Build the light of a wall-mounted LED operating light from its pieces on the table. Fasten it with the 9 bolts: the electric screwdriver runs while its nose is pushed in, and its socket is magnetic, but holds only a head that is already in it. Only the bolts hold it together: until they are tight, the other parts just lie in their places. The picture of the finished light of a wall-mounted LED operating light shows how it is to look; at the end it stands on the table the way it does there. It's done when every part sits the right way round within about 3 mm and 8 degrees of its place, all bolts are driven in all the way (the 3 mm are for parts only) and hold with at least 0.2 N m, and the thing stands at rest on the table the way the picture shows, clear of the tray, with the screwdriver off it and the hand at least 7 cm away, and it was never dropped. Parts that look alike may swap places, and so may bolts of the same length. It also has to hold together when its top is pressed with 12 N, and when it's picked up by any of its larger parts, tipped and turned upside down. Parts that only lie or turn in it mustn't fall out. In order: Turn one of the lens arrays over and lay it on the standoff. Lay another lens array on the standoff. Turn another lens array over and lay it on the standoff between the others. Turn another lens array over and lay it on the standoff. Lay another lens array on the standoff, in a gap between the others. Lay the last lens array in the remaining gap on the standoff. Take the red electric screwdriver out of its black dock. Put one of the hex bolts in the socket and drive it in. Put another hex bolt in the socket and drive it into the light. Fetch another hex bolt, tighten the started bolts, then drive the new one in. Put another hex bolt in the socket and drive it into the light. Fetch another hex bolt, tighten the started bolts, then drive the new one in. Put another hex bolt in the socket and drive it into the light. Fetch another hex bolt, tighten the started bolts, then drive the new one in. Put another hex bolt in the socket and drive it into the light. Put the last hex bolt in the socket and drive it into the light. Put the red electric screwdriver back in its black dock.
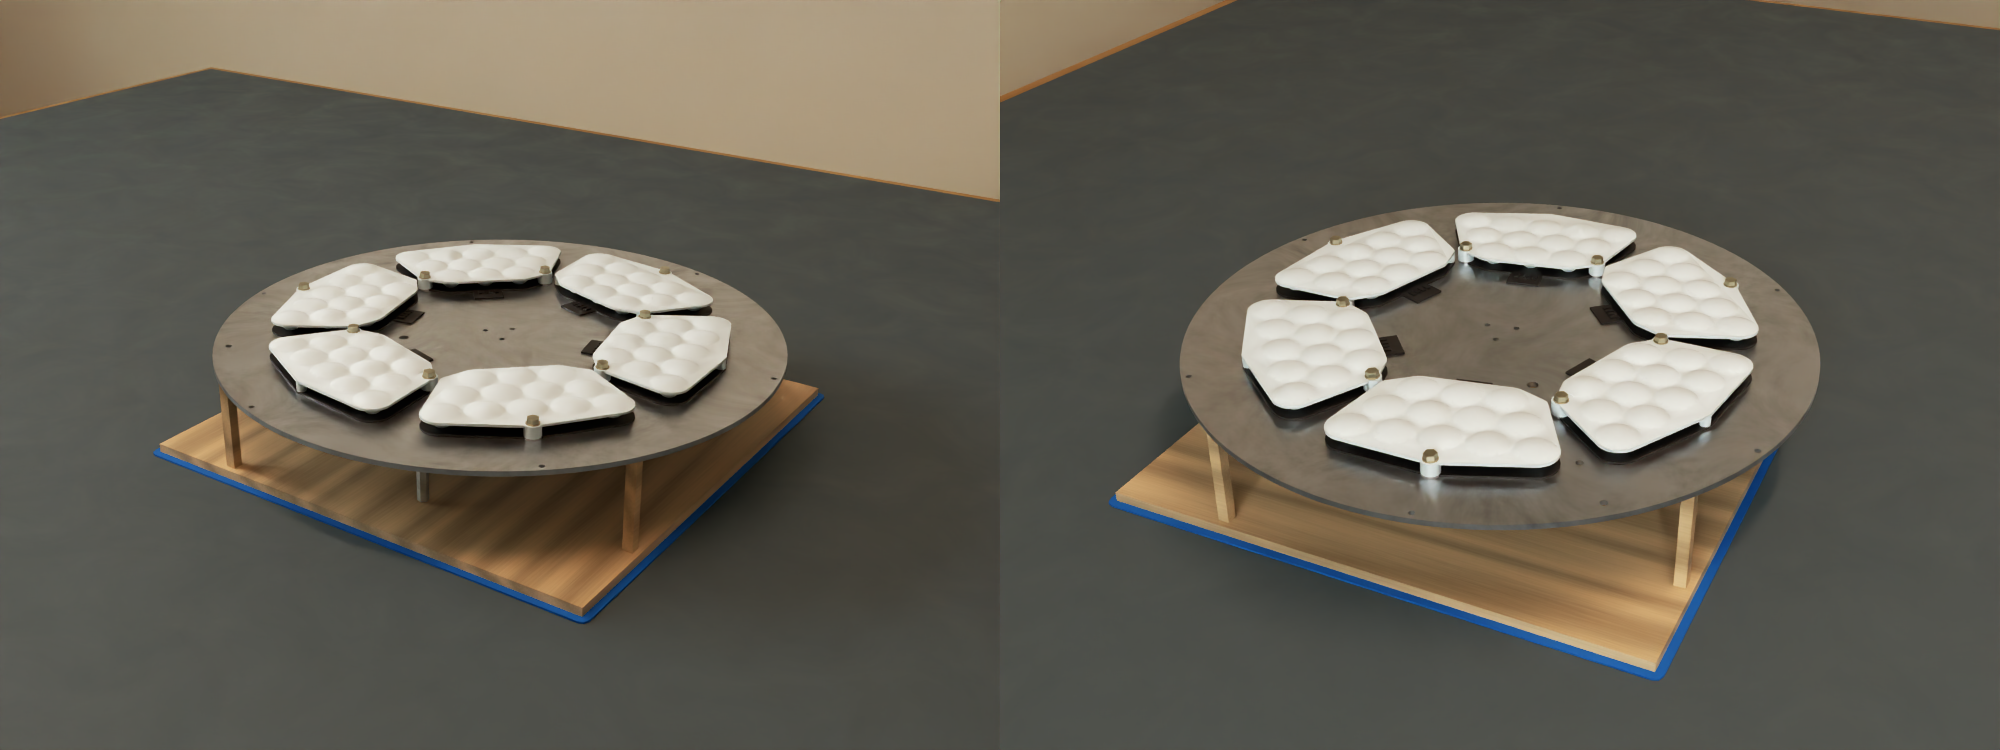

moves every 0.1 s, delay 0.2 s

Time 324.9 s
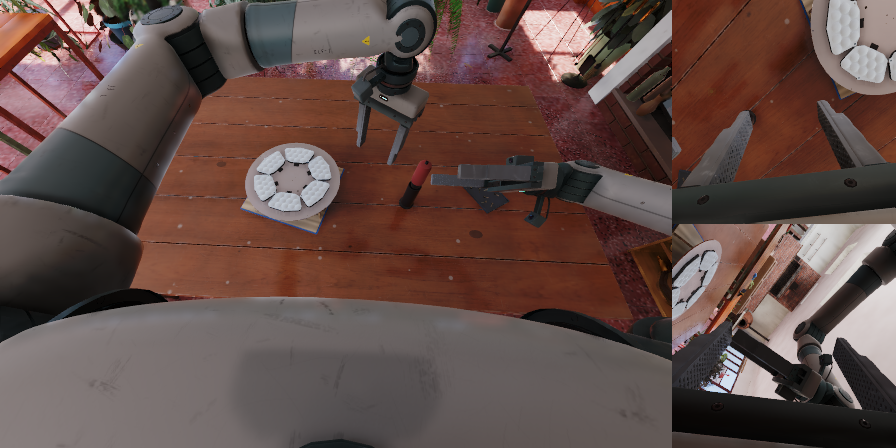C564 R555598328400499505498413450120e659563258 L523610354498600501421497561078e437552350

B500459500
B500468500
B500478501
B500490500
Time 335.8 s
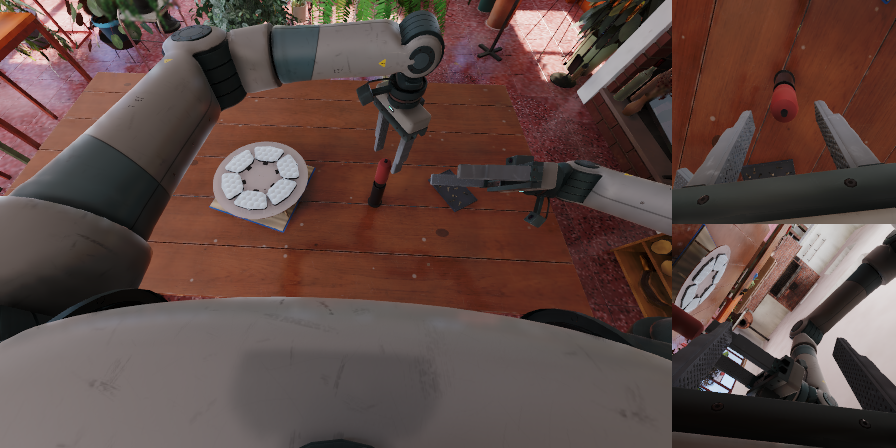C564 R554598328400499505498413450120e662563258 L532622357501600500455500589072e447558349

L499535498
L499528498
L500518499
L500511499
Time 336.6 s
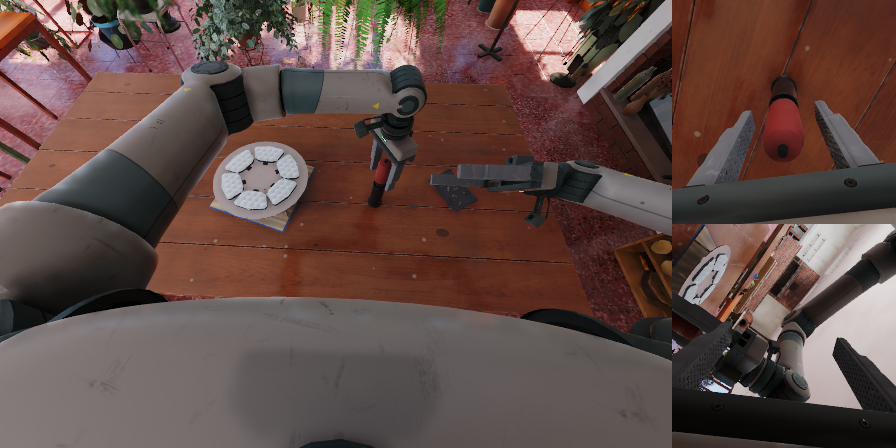C564 R554598328400499505498413450120e662563258 L532640358500600500455500589072e447568347

L499499499500500500460
L499499499500500500460
L499499499500500500461
hold
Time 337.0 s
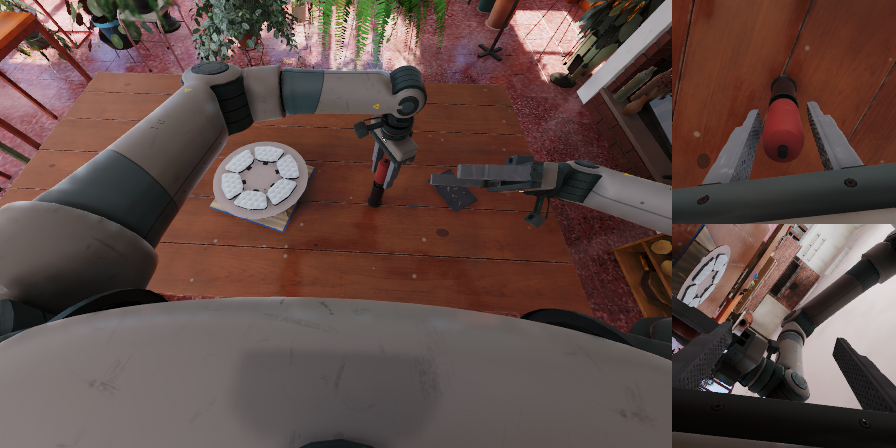C564 R554598328400499505498413450120e662563258 L532640358500600500455500589040e447568347

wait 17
L498495500
L498490500
L498479499
L499470499
L500460498
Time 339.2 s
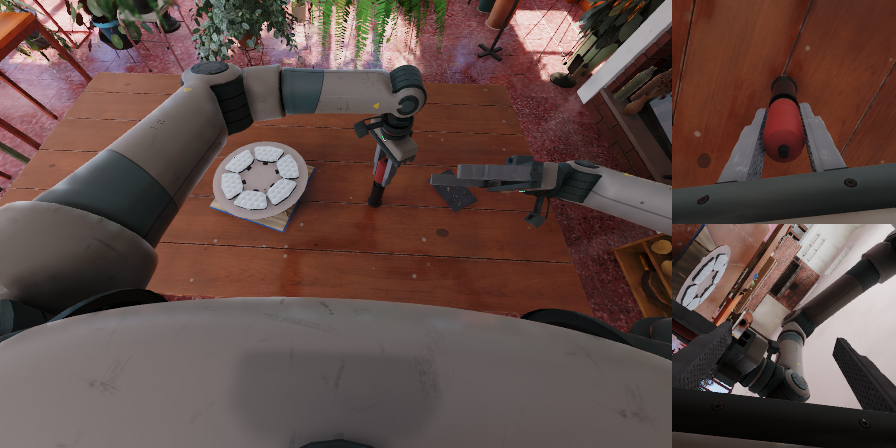C564 R554598328400499505498413450120e662563258 L532640358500600499455501589037e447568347

L500454498
L499450499
L497451499
L493453501500503500500
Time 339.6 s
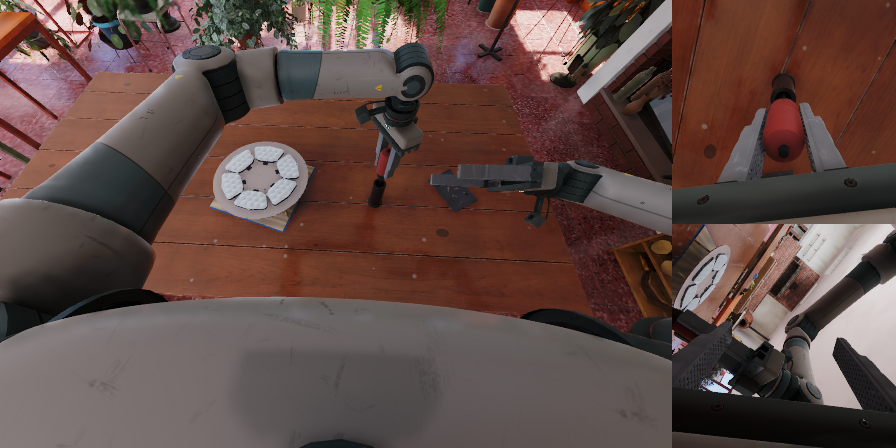C564 R554598328400499505498413450120e662563258 L532629358500600500455500589037e447562348

L487458503500507500500
L476468507500515500500
L464478511500522500500
L451489515500530500500
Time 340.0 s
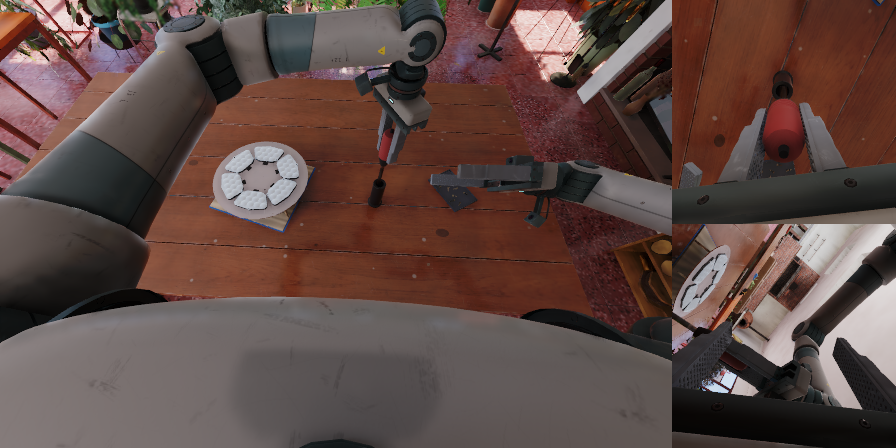C564 R554598328400499505498413450120e662563258 L531616358500600500456500590037e446553350

L443495517500535500500
L438499517500538500500
L437501516500539500500
L437501517500539500500
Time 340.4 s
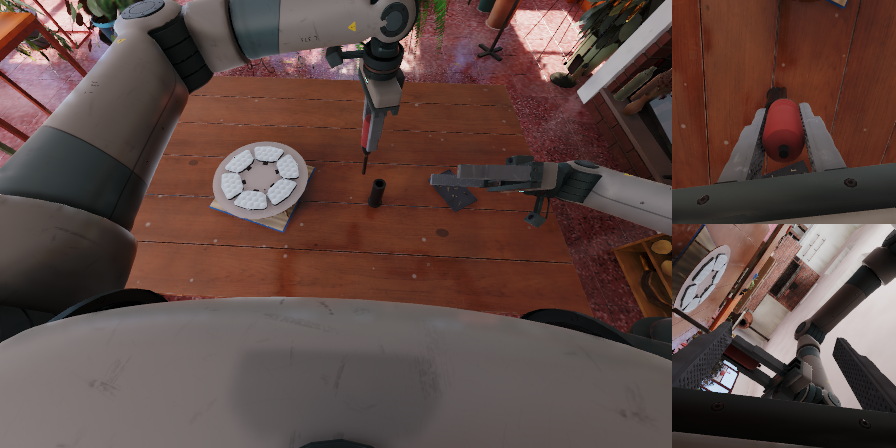C564 R554598328400499505498413450120e662563258 L519609362500600500480500598037e433550350

L436501518500539501500
L435500519500539501500
L435499519500540501500
L435499519500540500500
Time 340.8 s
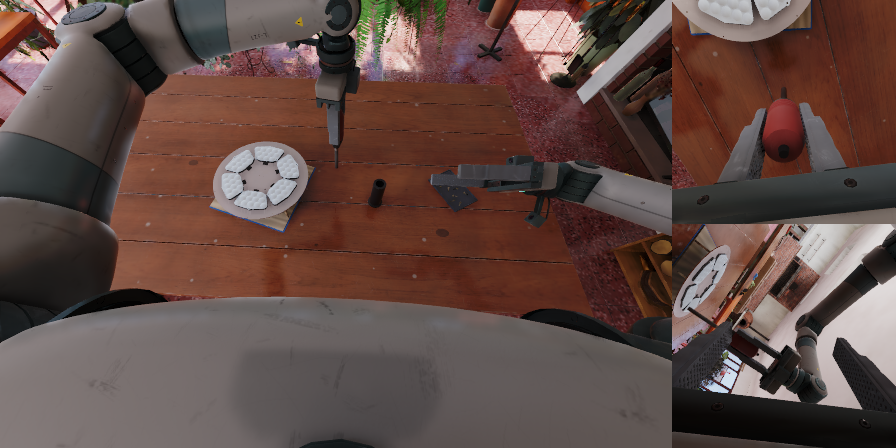C564 R555598328400499505498413450120e663563258 L497610369501600500529499596037e414550347

L436498519500539500500
L441499518500536500500
L448499516500532501500
L460500512500525501500
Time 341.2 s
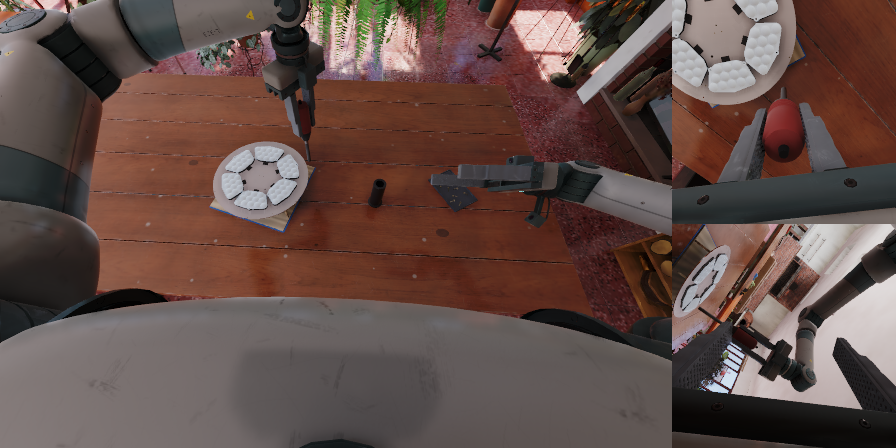C564 R555598328400499505498413450120e663563258 L479610374501600500564499577037e397550341

L472499508500518501500
L485499504
hold
L497498500
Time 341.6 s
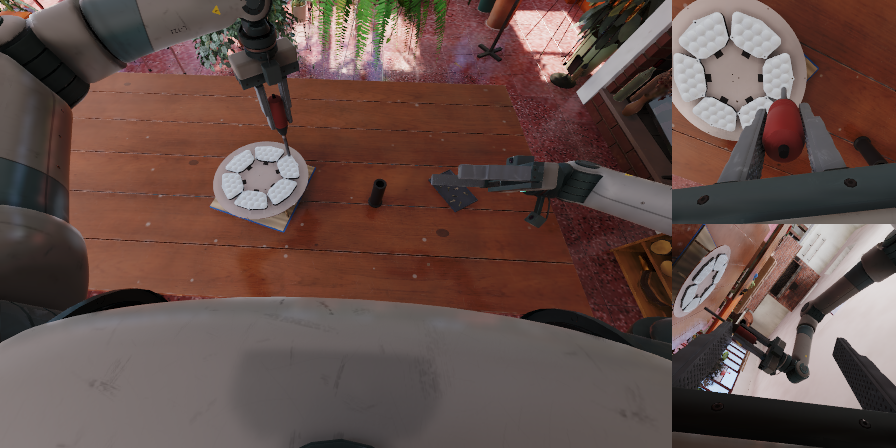C564 R555598328400499505498413450120e663563258 L463611380501600500586500551037e389549337

hold
hold
hold
hold
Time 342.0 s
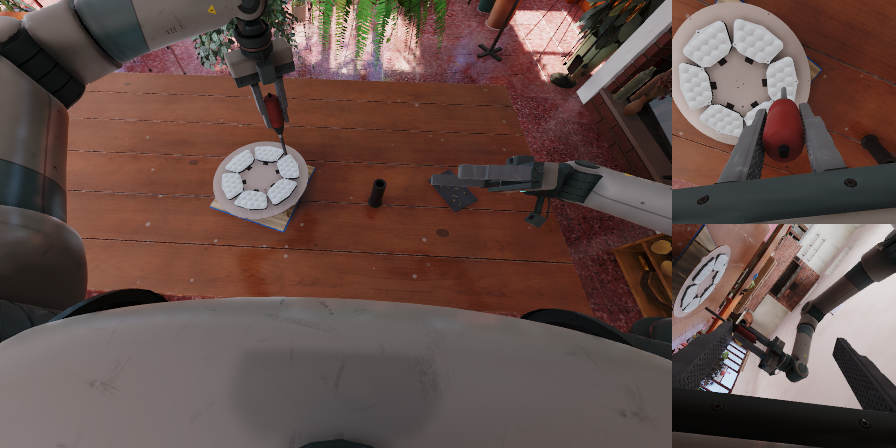C564 R555598328400499505498413450120e663563258 L460611381500600500589500545037e388549336

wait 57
R499499499500500500485
R500502500503500498500
R503505503506500495500
R507512507513499489500
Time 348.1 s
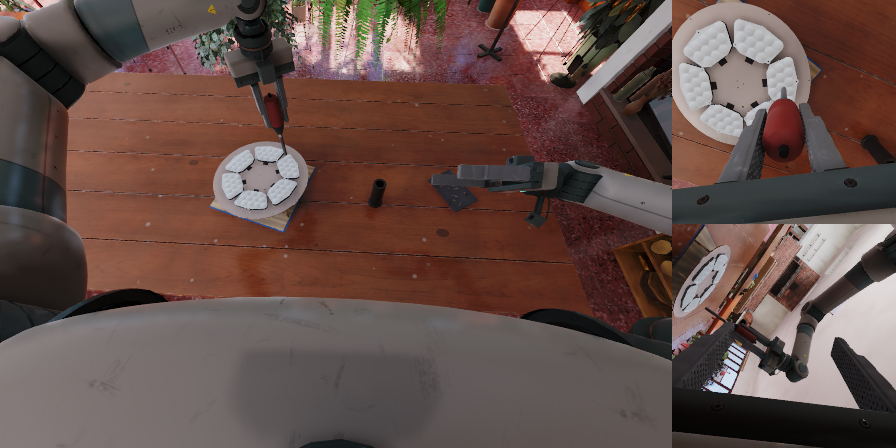C564 R555598328400499505498413450115e663563258 L460611381500600500589500546037e388549336

R512518512519498484500
R516526517526496478500
R520531520530494474500
R522533522533491472500
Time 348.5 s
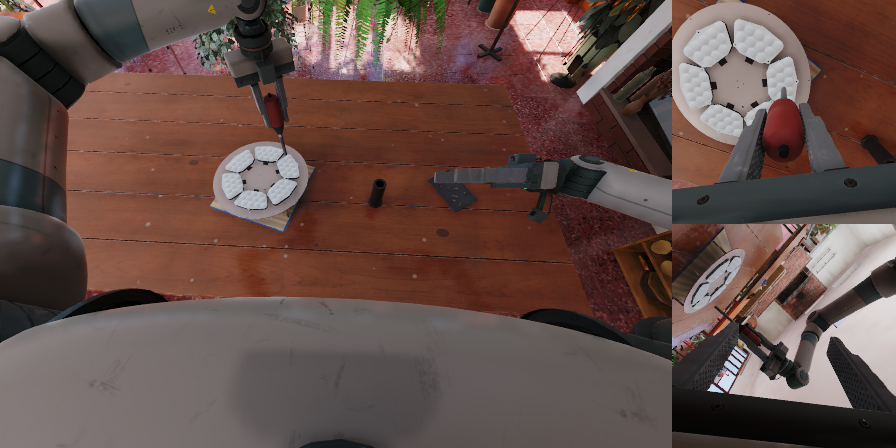C564 R557601330400508504491420440105e663562259 L460611381500600500589500546037e388549336

R523534522533489471500
R524534522533486470500
R525534522531484470500
R526534522530481470500
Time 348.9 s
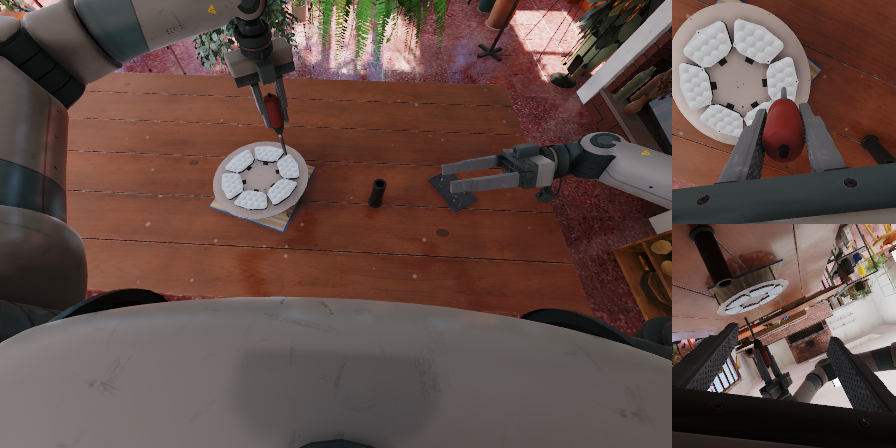C564 R564612337406535503478451416105e662561262 L460611381500600500589500546037e388549336

R526534522528478470500
R526534522526476470500
R526534523524474470500
R527533522522472471500
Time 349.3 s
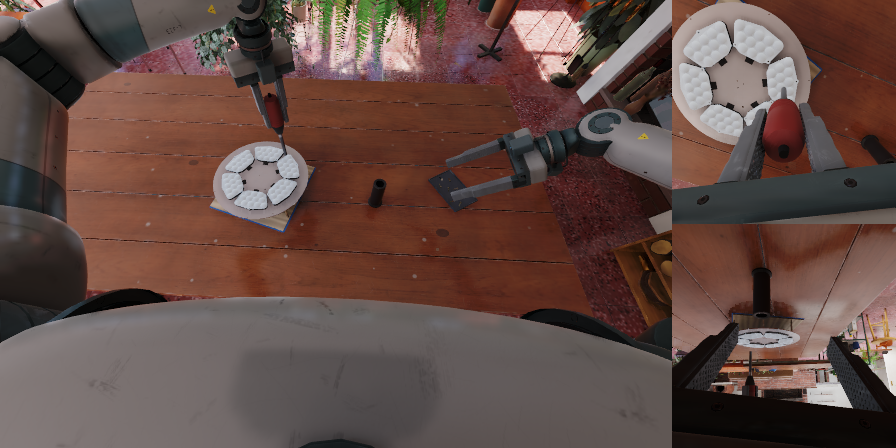C564 R572623344422563503488490401105e661560267 L460611381500600500589500546037e388549336

R528532522520470471500
R529532521517469471500e485501535
R529531522515468471500
R529531521512466471500
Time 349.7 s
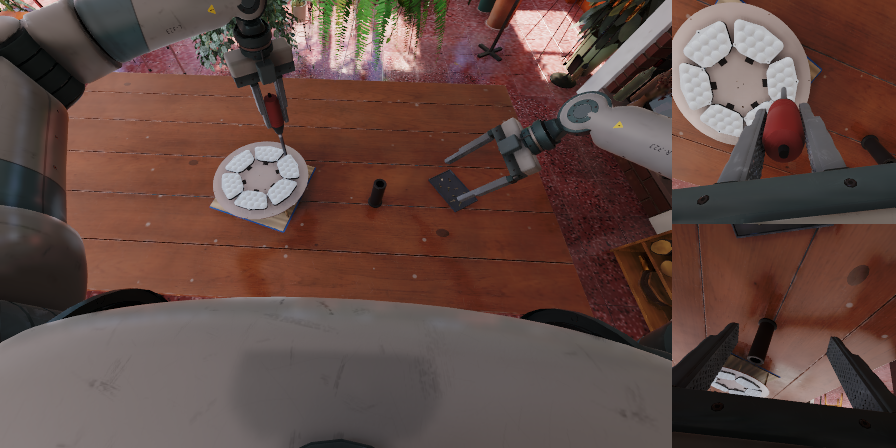C564 R581635352445584502520515403105e658561277 L460611381500600500589500546037e388549336

R529529521510465471500
R527527520507467473500
R525523517505470476500
R519518512502477481500
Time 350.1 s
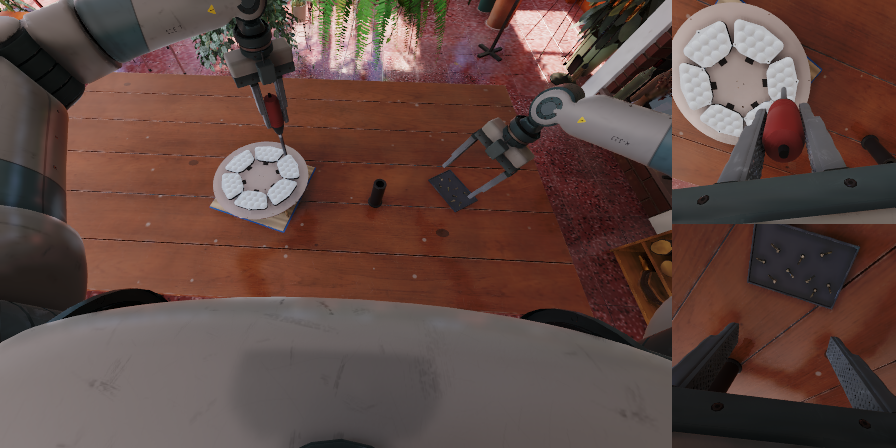C564 R591645359474597500559516421105e652562288 L460611381500600500589500546037e388549336

R513512508501484487500
R507506504500491492500
hold
hold
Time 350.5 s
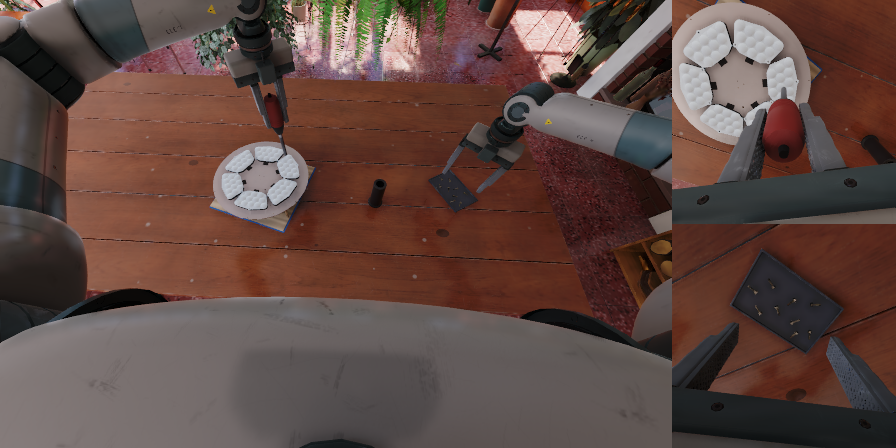C564 R598652364497600500582503442105e647563296 L460611380500600500589500546037e388549336

R499499499
hold
hold
hold
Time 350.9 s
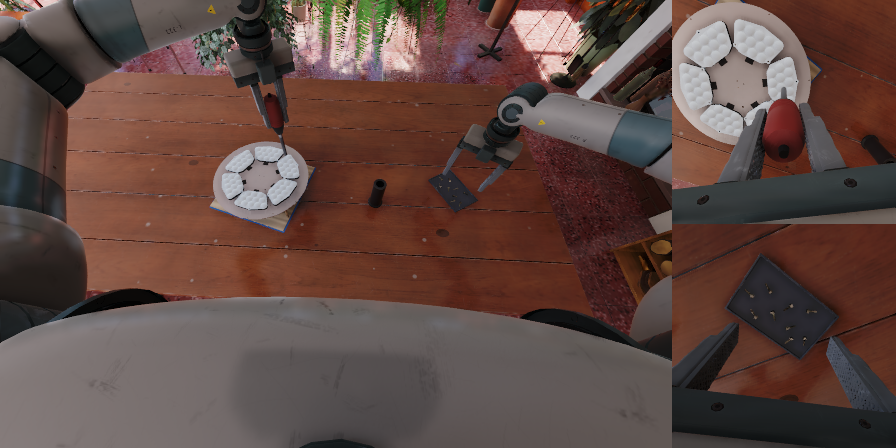C564 R599653365500600499584500445105e646563297 L460611380500600500589500546037e388549336

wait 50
R499499499501498500460
R499499499501494500460
R500500500500488500460
R500500502500479500460
R500501504500471500460e495498507
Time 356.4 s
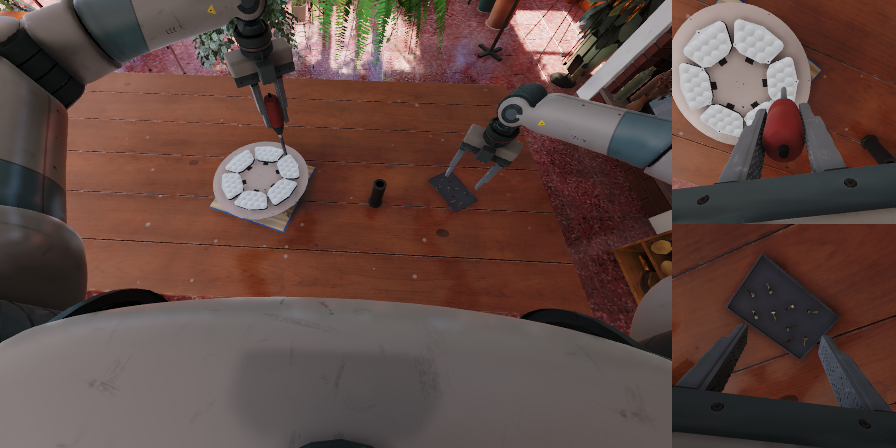C564 R599653365500600500585500447069e646563297 L460611380500600500589500546037e388549336

R499502505500463500478
R499502506500459500500
R499502506500457500500
R500502506500456500500
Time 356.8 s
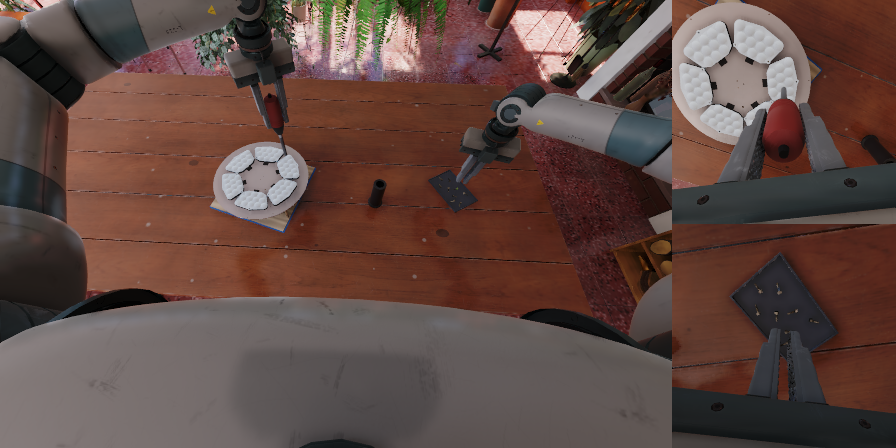C564 R599654366500600500596500473009e645563298 L460611380500600500589500546037e388549336

R500502506500456500500
R500502506500456500500
R499502506500456500500
R499502506501456501500e494498509
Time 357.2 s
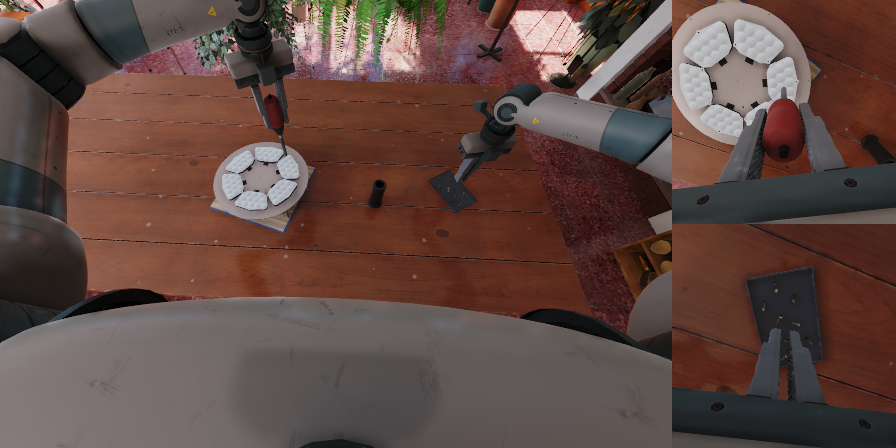C564 R599656368500600499598500522009e644564300 L460611380500600500589500546037e388549336

R500503506501456501500
R500503505500456500500
R500502505500456500500
R500502505500456500500
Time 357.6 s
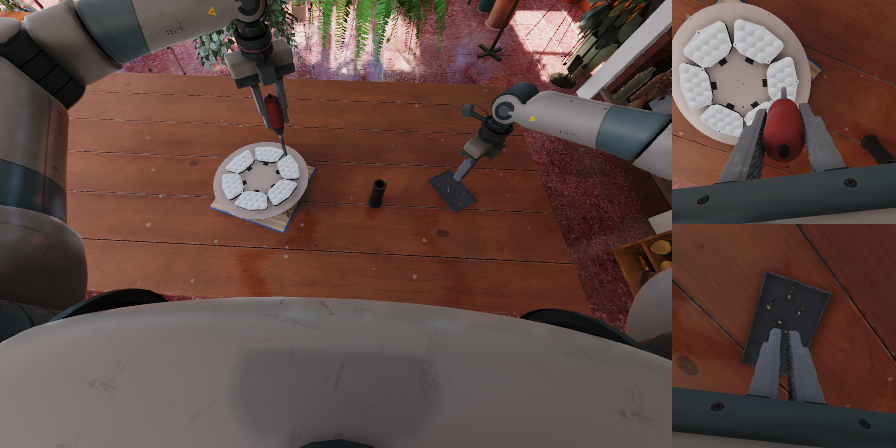C564 R599657371500600500575501566009e643563302 L460611380500600500589500546037e388549336

R500502506500456500500
R499503506500456500500
R499503506501456500500
R500503506501456500500
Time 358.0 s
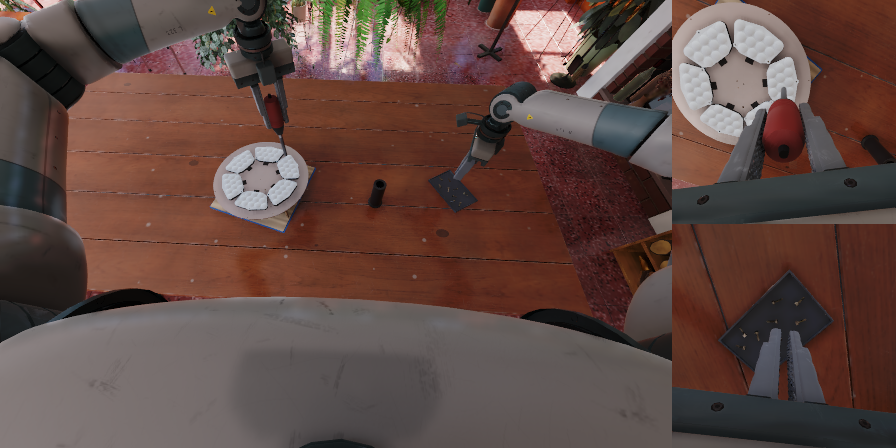C564 R599658372500600499540501592009e641563304 L460611380500600500589500546037e388549336

R500502506500456500500
R499502506500456500500
R499502506500456500500e492499510
R499502506500456500500
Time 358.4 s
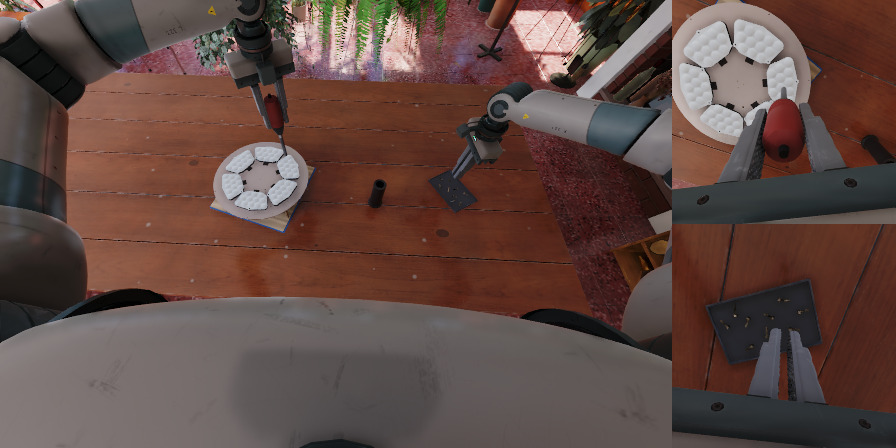C564 R599659375500600500485500599009e640563305 L460611380500600500589500546037e388549336

R500502506500456500500
R499502506500456500500
R499502506501456500500
R499502506501456500500
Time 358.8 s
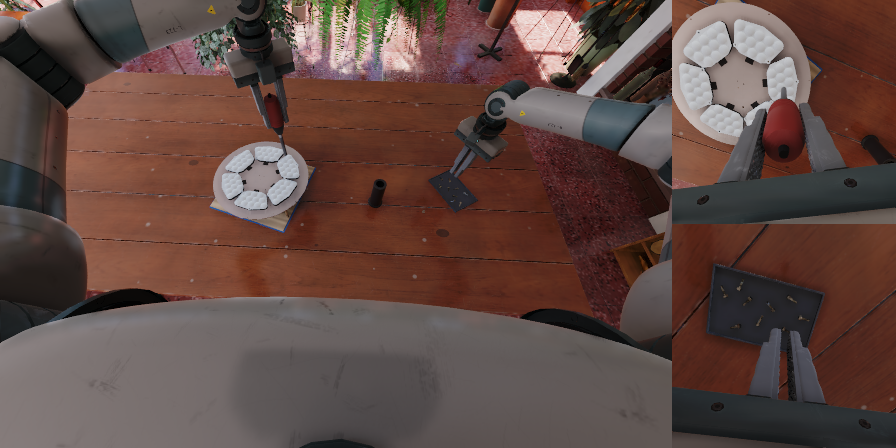C564 R599660377500600499444501583009e638562308 L460611380500600500589500546037e388549336

R499502506500456500500
R499504505500457500500
R500506505500460500500
R501509504501466500500
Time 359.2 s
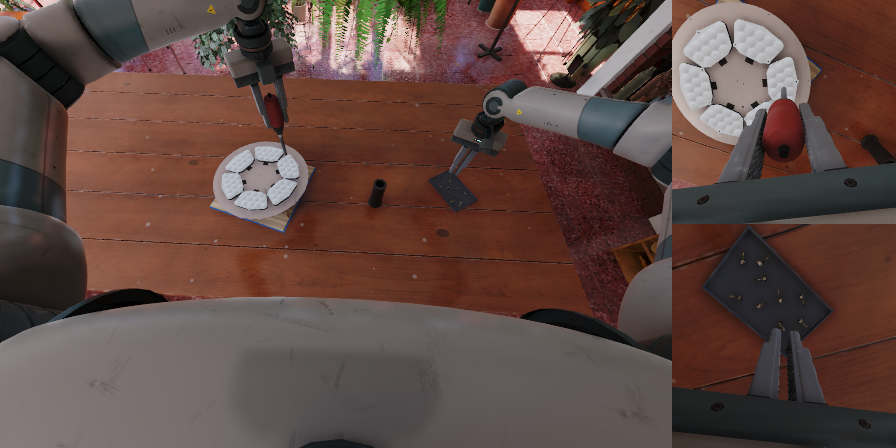C564 R599661380500600500409500541009e636563309 L460611380500600500589500546037e388549336

R500512503501474500500
R500513501500483499500
R499513500500491499500
R499509499
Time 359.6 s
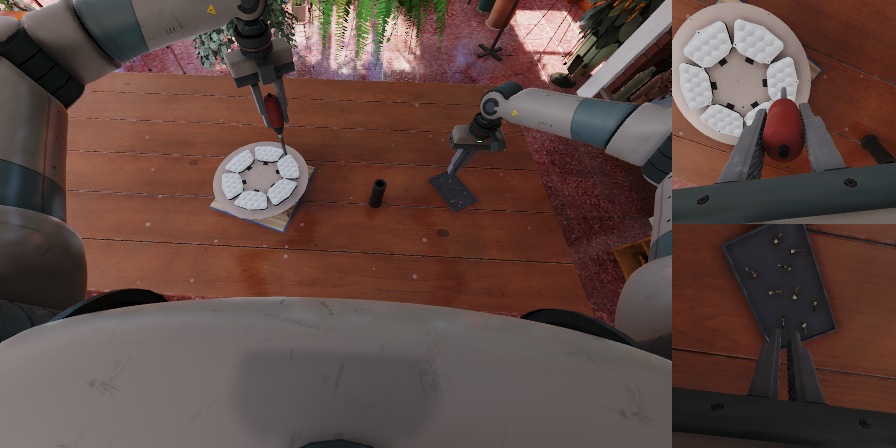C564 R599664382500600500400500501009e635564310 L460611380500600500589500546037e388549336

hold
hold
R500499499
hold
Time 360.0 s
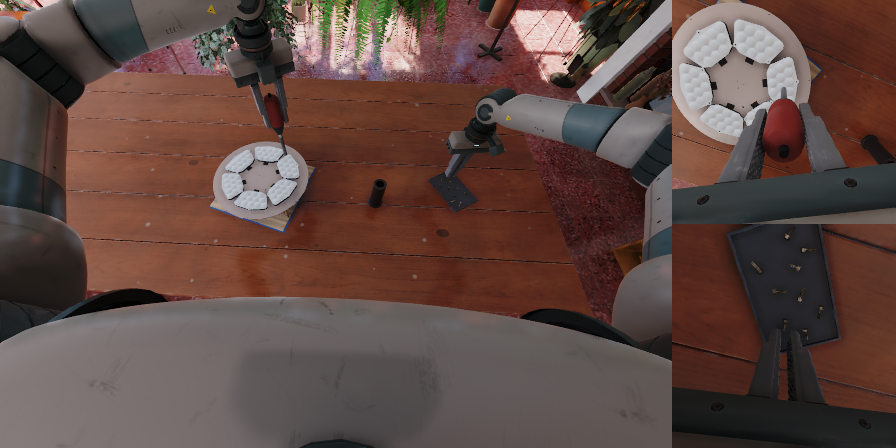C564 R599668382501600499400501493009e633566311 L460611380500600500589500546037e388549336

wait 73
R500499499
R500501498500499500500
R501504497500498501500
R500506497
R500507497501498501500
R500507498
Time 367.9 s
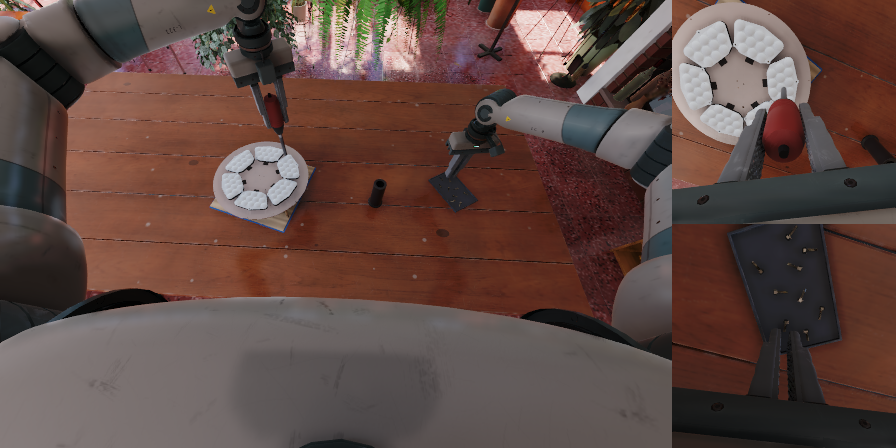C564 R599668382501600499400500493009e633567311 L460611380500600500589500546037e388549336

R500505499
R500503499
hold
hold
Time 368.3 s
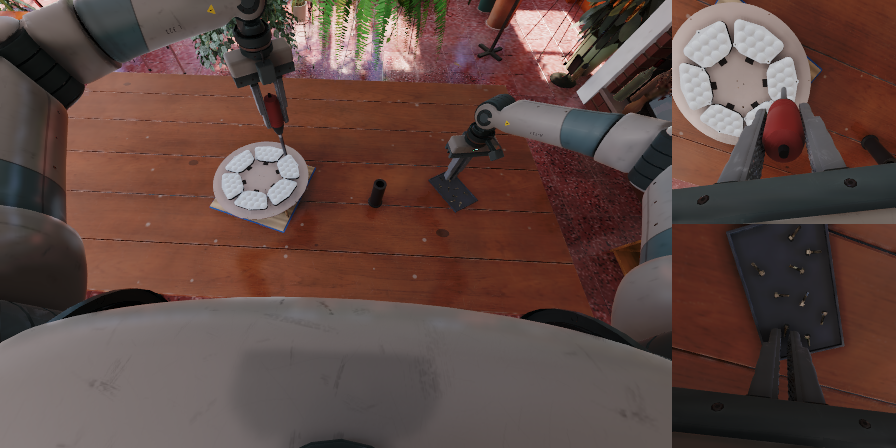C564 R599671381499600500400499491009e634568311 L460611380500600500589500546037e388549336

R499499499500500499503
R499499499500500499503
R499499499500500500496
hold
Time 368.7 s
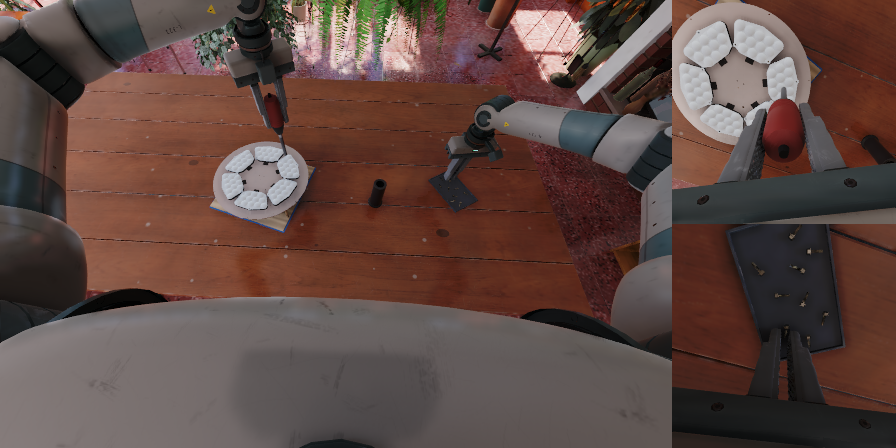C564 R599672381500600500400500491011e633568311 L460611380500600500589500546037e388549336

hold
hold
hold
R500499498
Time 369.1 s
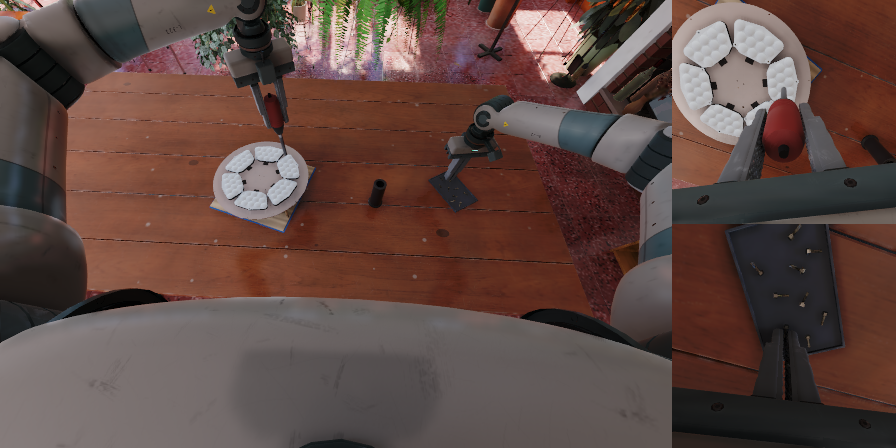C564 R599672381500600500400500490004e633568311 L460611380500600500589500546037e388549336

R501499496e498498503
R501500496
R500500497
hold
hold
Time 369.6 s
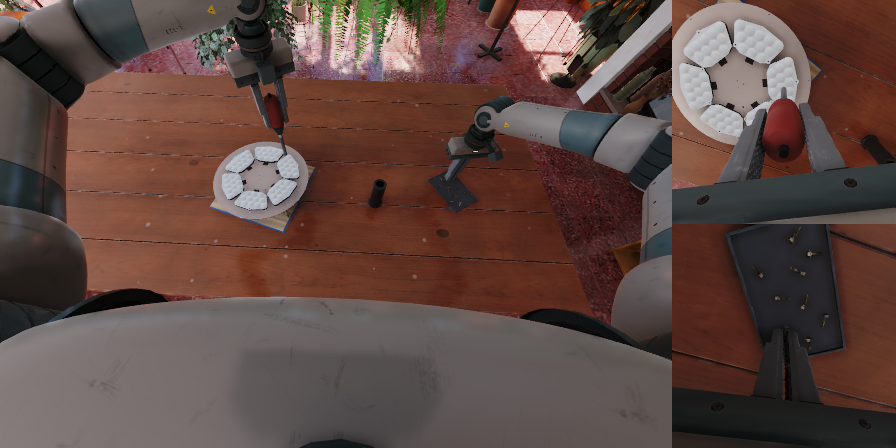C564 R600672381500600500400500491004e634568311 L460611380500600500589500546037e388549336

R499500499500500500495
hold
hold
hold
hold
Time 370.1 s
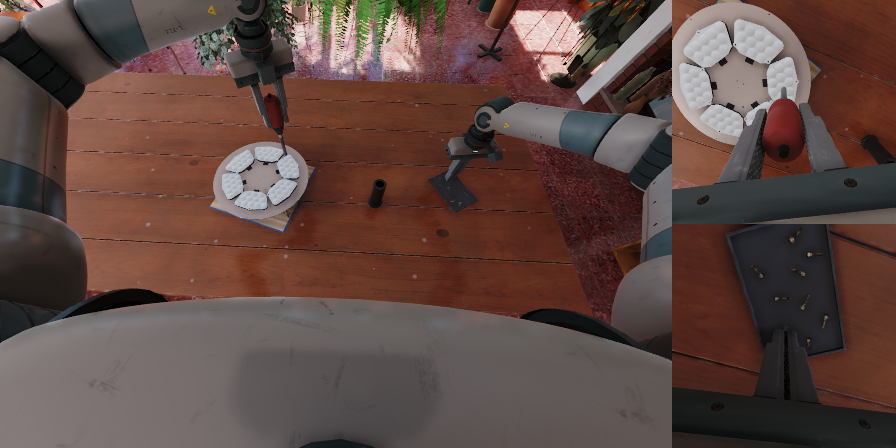C564 R600672381500600500400500491002e634568311 L460611380500600500589500546037e388549336

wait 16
L500498499
R499497499 L502496500
R498493499 L505494501
R493488499500502502500 L514491504
R485483500500506505500 L524490507
R470482502499512510500 L537491512
R456482504497518515500 L546492515
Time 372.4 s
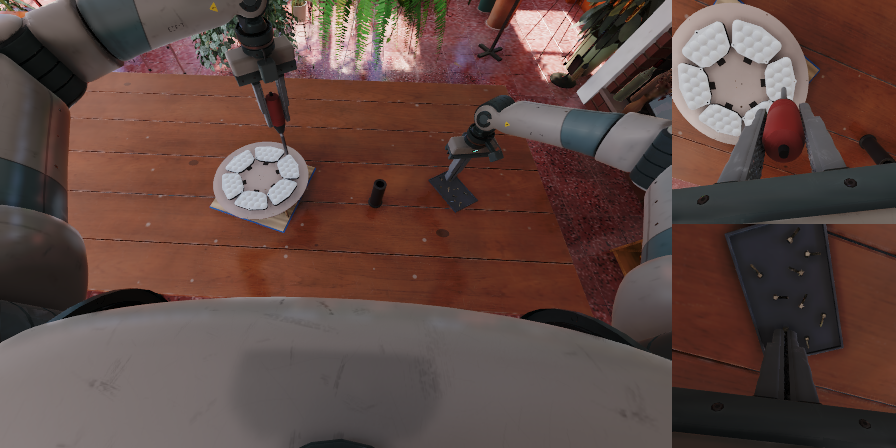C564 R599671381499600500400499491002e634567311 L462610381500600500589500546037e389549337

R440485505495524521500 L550495517
R430488505493527524500 L548498517501501500500
R425489505491529526500 L540503514
R423489505489529527500 L531506511
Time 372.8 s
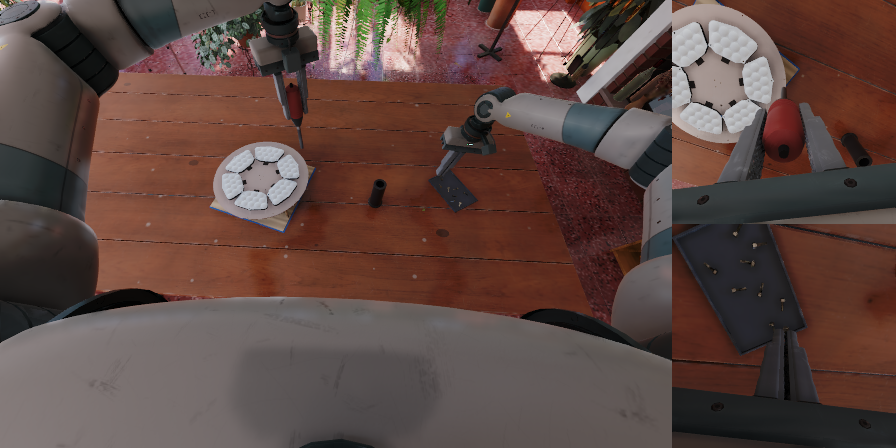C564 R587665382485599499401485509002e633567311 L475608386500600499589501546037e402547343

R423488505486529527500 L519507506
R423488505484528527500e478525509 L509506503
R423487506482527527500 L502504501
R423488506480525526500
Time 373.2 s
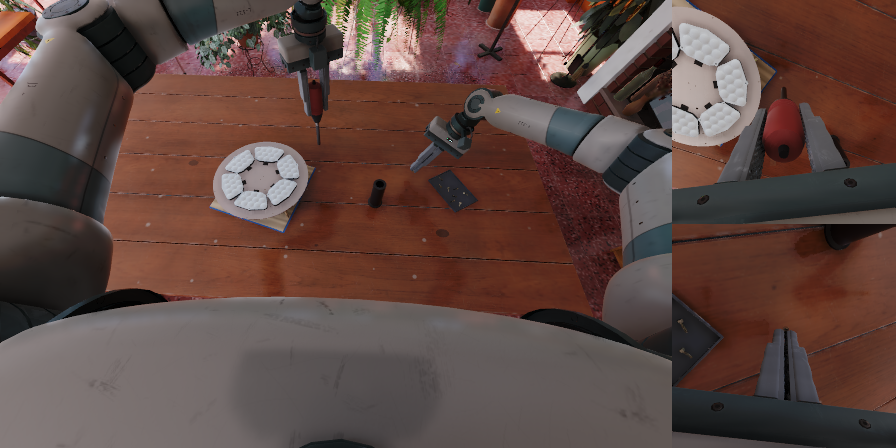C564 R562662384456590497418462542002e628574313 L487610390500600500589500545037e414548346

R424487505478523526500
R424486505477522526500
R425485505476520526500
R426484505474519526500
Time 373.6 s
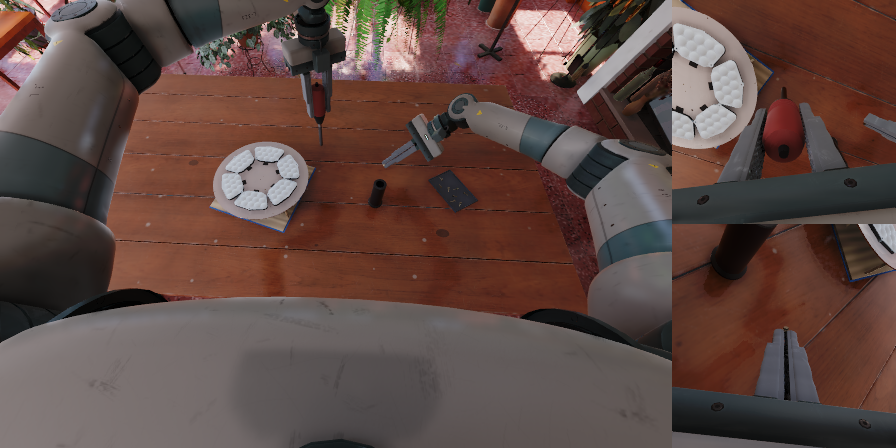C564 R540659386434575496444454569002e620583316 L488611391500600500589500545037e415549347

R427484506472516526500
R429484506471515526500
R433486506472512524500
R440488504475509522500
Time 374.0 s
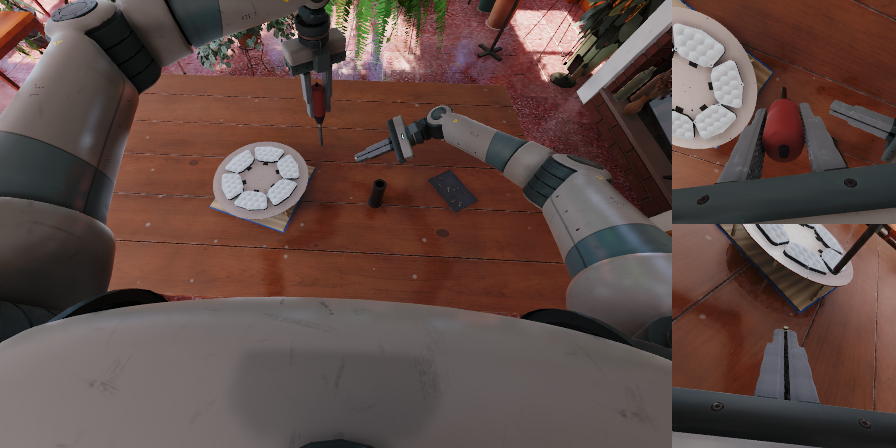C564 R513654388412548494477468592002e607594318 L488611391500600500589500545037e415549347

R454490503481506517500
R468493501486504512500
R483495501
hold
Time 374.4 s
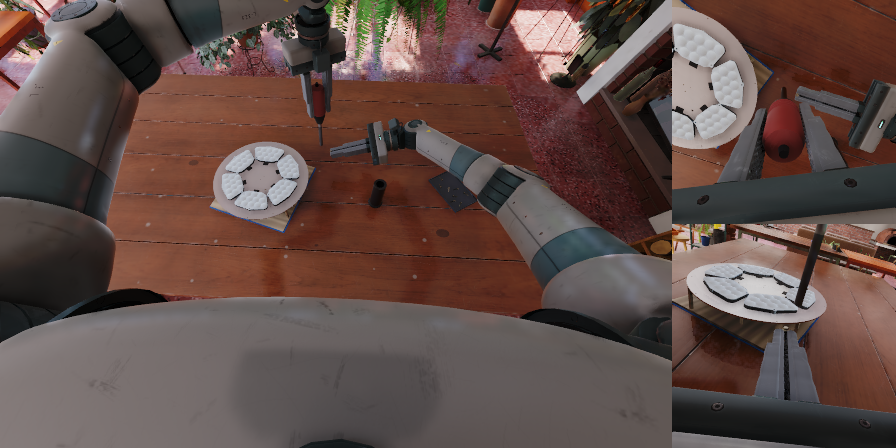C564 R493650390403522494493494600002e590604320 L488611391500600500589500545037e415549346

hold
hold
hold
R499498498500500500500
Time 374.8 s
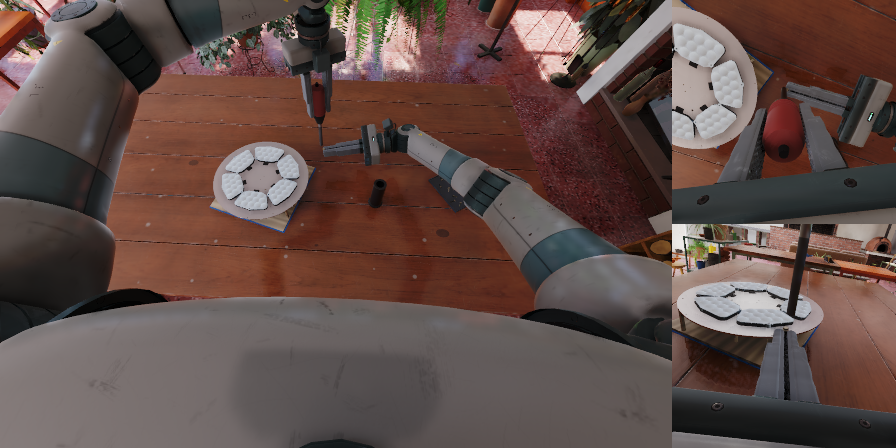C564 R489650391402517495495500600002e585606320 L488611391500600500589500545037e415549346

hold
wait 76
L501499498
L501501498
L502504497
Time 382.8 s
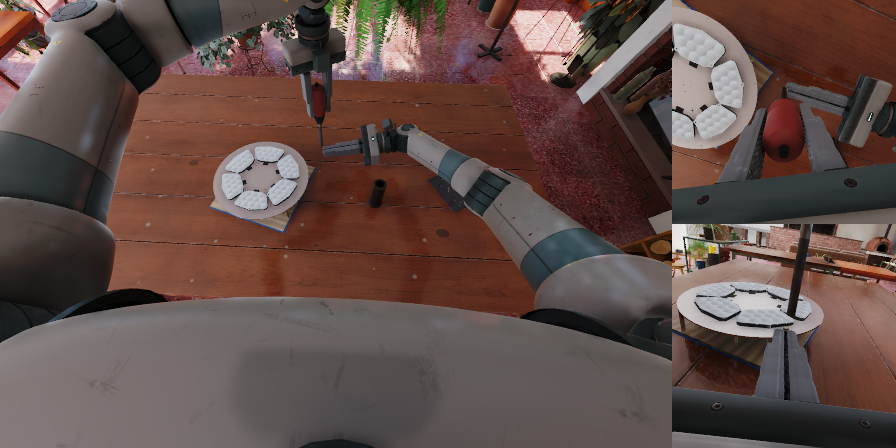C564 R489649390402517495495500600002e586606320 L488611391500600500589500545037e415549346

L503506497
L503507497499500500500
L503505498
R500498499 L501503499
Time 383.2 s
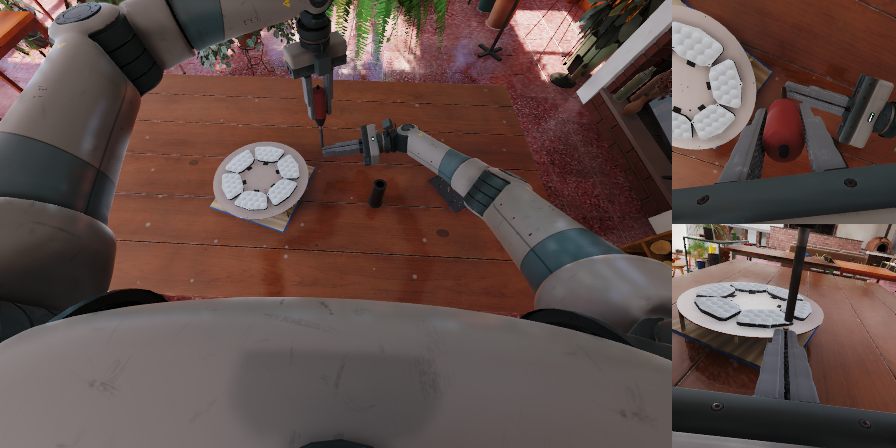C564 R489649390402517495495500600002e586606320 L488613390500600500589500545037e415550347

L501501499
L500500499
hold
hold
hold
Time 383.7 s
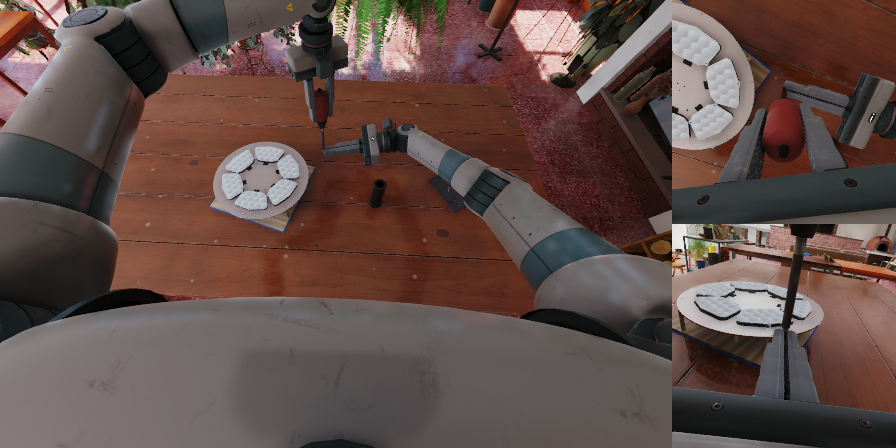C564 R489650391402517495495500600002e586606320 L489615390500600499589501545037e416551347

hold
R500497498500500501500
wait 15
L500500499
L500501499
L500503499
L500505499
L500506499
